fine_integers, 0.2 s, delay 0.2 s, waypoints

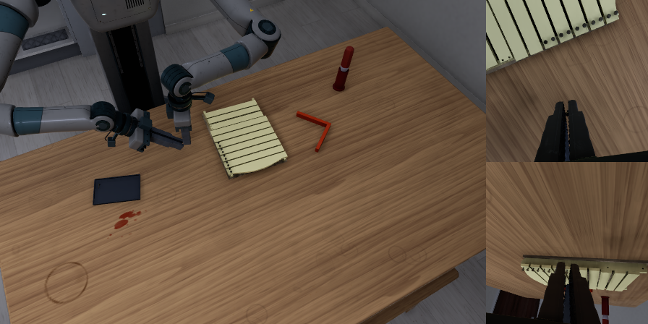R 566 -5 78, 26 74 -62, -94 34 0, 8. L 577 21 100, 0 0 -100, 94 -33 0, 6. Base. Camera 1363 -197 1133, -50 27 -82, 46 89 2
56627,-501,7788,-13403,19055,6487,755,57666,2102,9970,-25658,-18118,-23,615,0,0,0

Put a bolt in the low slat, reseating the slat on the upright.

55997,-5556,7298,-14786,19950,4768,1055,57230,5141,10368,-26499,-16821,-15,348,-9,-52,-2
